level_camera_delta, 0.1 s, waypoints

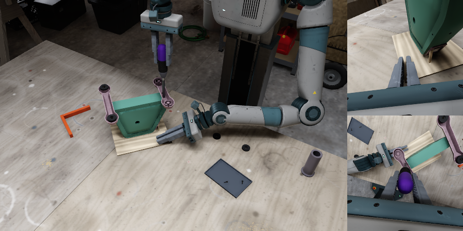R -35 636 926, 1 100 -8, -93 4 38, 33. L -50 954 839, -88 46 -10, -11 1 99, 8. Base. Camera 976, 0 70 72, 100 0 0

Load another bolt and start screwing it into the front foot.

R494501499501500499489 L505531502502501491501 B500500500
